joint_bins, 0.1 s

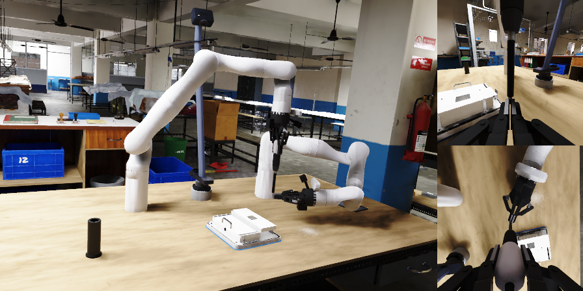R joints 53 37 -20 55 12 88 11, 326 168 308, 1 1 -100, 98 -18 1, 34. L joints -53 94 -61 98 3 71 118, 341 190 104, -49 -87 -6, -87 49 0, 1. Camera 1456 -725 551, -86 47 -18, 47 88 8

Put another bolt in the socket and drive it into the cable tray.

128 128 128 128 128 128 128 0 128 128 128 128 128 128 128 0
